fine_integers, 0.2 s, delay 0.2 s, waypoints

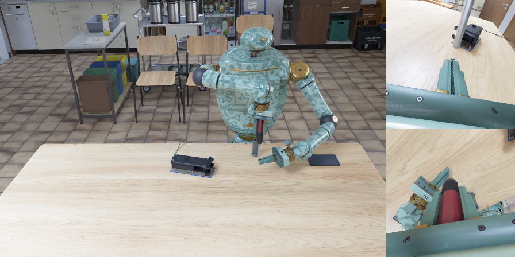R 510 -11 238, -2 1 -100, -38 -92 0, 30. L 507 2 68, 17 -97 -16, -99 -17 1, 2. Base. Camera 1987 -254 1078, -87 -4 -48, -2 100 -4
51037,-1141,23765,-30776,6114,371,2955,50700,180,6770,14636,-12265,12407,169,0,0,0

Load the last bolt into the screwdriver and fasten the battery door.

51105,-1081,23718,-30776,6196,328,0,50647,188,6762,14702,-12286,12365,7,6,75,-1
